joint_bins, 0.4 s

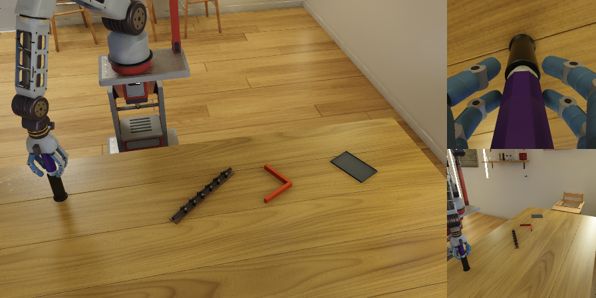R joints 35 47 109 0 24 -110, 638 -306 132, 0 0 -100, 27 96 0, 38, tips 18 -27 147, 18 27 147, -18 27 146, -18 -27 147. Torso joints 531. Base. Camera 1806 4 1125, -74 17 -64, 22 98 1

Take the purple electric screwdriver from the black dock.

128 128 128 128 128 128 47 128 134 128 128 123 128 128 124 128 128 133 128 128 128 128 128
